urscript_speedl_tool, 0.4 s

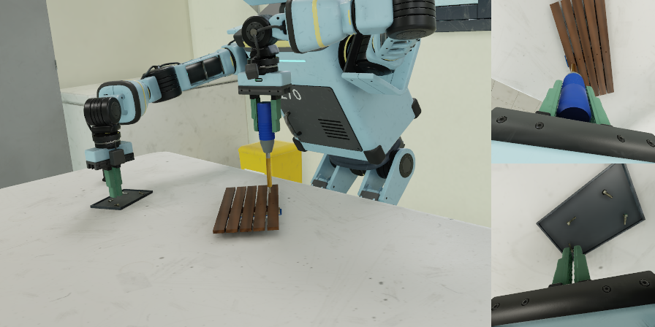R -367 414 1460, 2 100 0, 72 -1 69, 5. L 27 249 1319, -2 100 1, -85 -2 53, 36. Base. Camera 453, -2 24 97, 100 8 0

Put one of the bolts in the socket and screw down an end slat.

speedl(in_tool([0.005, -0.007, 0.018, 0.01, 0.02, 0.00]), a=5) # right
rq_move(237) # right
speedl(in_tool([0.000, -0.002, 0.003, 0.01, 0.00, 0.00]), a=5) # left
rq_move(255) # left
set_base([0.000, 0.000, 0.000])
